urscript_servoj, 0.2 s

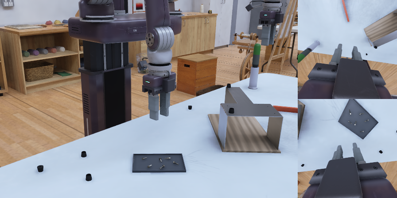R joints 7 35 44 91 2 10 -9, 398 -228 885, 1 0 -100, 1 -100 0, 35. L joints 27 27 24 91 0 38 -27, 429 374 1041, 1 0 -100, 1 -100 0, 34. Torso joints 820. Base. Camera 1001 -878 1231, -67 67 -32, 71 71 1
servoj([0.1212, 0.6154, 0.7600, 1.5813, 0.0409, 0.1791, -0.1646]) # right
rq_move(161) # right
servoj([0.4660, 0.4651, 0.4230, 1.5942, 0.0050, 0.6555, -0.4646]) # left
rq_move(162) # left
set_torso([0.820])
set_base([0.000, 0.000, 0.0000])

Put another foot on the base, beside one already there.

servoj([0.2602, 0.6120, 0.8004, 1.6252, -0.0115, 0.0988, -0.2499]) # right
servoj([0.4651, 0.4648, 0.4232, 1.5945, 0.0031, 0.6546, -0.4622]) # left
set_base([0.000, 0.000, 0.0001])
